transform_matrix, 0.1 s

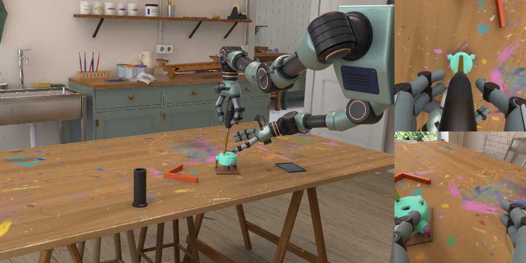R 720 -12 88, 63 66 -41, 76 -64 13, 120, tips 0 -69 145, 12 68 147, -12 68 147. L 661 83 205, 0 1 -100, 99 17 0, 46, tips 0 32 146, 12 -31 147, -12 -31 147. Base. Camera -784 1254 553, 80 -57 -21, -58 -82 3
right matrix: 0.177 0.755 0.631 0.720 0.392 -0.642 0.659 -0.012 0.903 0.131 -0.410 0.088; gripper: 0.120; thumb: 0.000 -0.069 0.145; index: 0.012 0.068 0.147; middle: -0.012 0.068 0.147
left matrix: -0.172 0.985 -0.002 0.661 0.985 0.172 0.007 0.083 0.007 0.000 -1.000 0.205; gripper: 0.046; thumb: 0.000 0.032 0.146; index: 0.012 -0.031 0.147; middle: -0.012 -0.031 0.147
base: 0.000 0.000 0.000

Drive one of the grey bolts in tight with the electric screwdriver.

right thumb: 0.000 -0.069 0.146
left matrix: -0.171 0.985 -0.001 0.663 0.985 0.171 0.006 0.078 0.006 0.000 -1.000 0.205
